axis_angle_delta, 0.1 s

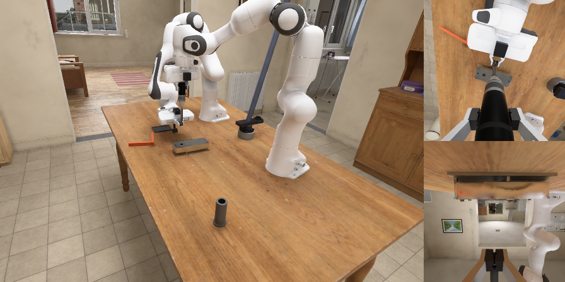R 400 -80 118, 0 98 -21, -100 1 1, 3. L 401 -65 320, 0 0 -100, -97 -23 0, 37. Camera 879 1028 630, -47 -76 -45, -87 50 6

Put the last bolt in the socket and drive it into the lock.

right position: 0.0 0.0 0.0; rotation: 0.99 -0.13 0.00 2.0; gripper: 0.0
left position: 0.0 0.0 0.1; gripper: 2.7
